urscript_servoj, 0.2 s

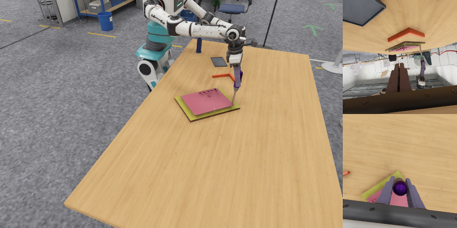R joints 87 46 -80 42 84 -79 -5, 642 -497 172, 26 0 -96, 0 -100 0, 32. L joints 52 12 -47 51 117 -75 92, 532 -67 136, -16 -95 -26, 99 -17 0, 2. Torso joints 346. Base. Camera 647 -1538 783, -26 72 -64, 94 34 0
servoj([1.5242, 0.8103, -1.3963, 0.7281, 1.4685, -1.3763, -0.0910]) # right
rq_move(191) # right
servoj([0.9000, 0.2148, -0.8222, 0.8920, 2.0361, -1.3037, 1.5994]) # left
rq_move(251) # left
set_torso([0.346])
set_base([0.000, 0.000, 0.0000])

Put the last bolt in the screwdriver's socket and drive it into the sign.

servoj([1.5290, 0.8030, -1.3948, 0.7152, 1.4674, -1.3868, -0.0978]) # right
rq_move(255) # right
servoj([0.9008, 0.2140, -0.8223, 0.8907, 2.0359, -1.3040, 1.5995]) # left
rq_move(249) # left
set_base([0.000, 0.000, -0.0003])
